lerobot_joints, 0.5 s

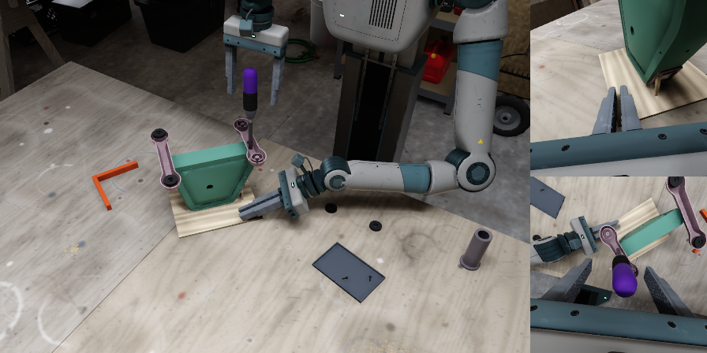R joints 102 31 -90 120 -82 92 -101, 500 -105 340, 6 -3 -100, 17 -98 4, 94. L joints 23 22 -57 101 -160 33 12, 584 -81 22, 56 -69 -46, -78 -63 -1, 8. Torso joints 755. Base. Camera 1266 411 976, -61 -38 -70, -53 84 0
{"right_j1.pos": 101.6, "right_j2.pos": 31.4, "right_j3.pos": -89.6, "right_j4.pos": 119.9, "right_j5.pos": -81.8, "right_j6.pos": 92.1, "right_j7.pos": -101.5, "right_grip.pos": 74, "left_j1.pos": 22.6, "left_j2.pos": 21.8, "left_j3.pos": -57.4, "left_j4.pos": 100.9, "left_j5.pos": -160.3, "left_j6.pos": 32.5, "left_j7.pos": 11.7, "left_grip.pos": 6, "t1.pos": 754.6, "forward.pos": 0.0, "left.pos": 0.0, "turn_left.pos": 0.0}

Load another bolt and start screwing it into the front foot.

{"right_j1.pos": 100.9, "right_j2.pos": 33.3, "right_j3.pos": -88.8, "right_j4.pos": 119.7, "right_j5.pos": -81.4, "right_j6.pos": 91.1, "right_j7.pos": -103.5, "right_grip.pos": 48, "left_j1.pos": 23.2, "left_j2.pos": 21.2, "left_j3.pos": -58.8, "left_j4.pos": 98.4, "left_j5.pos": -159.4, "left_j6.pos": 35.3, "left_j7.pos": 11.6, "left_grip.pos": 7, "t1.pos": 752.9, "forward.pos": 0.0, "left.pos": 0.1, "turn_left.pos": 0.0}
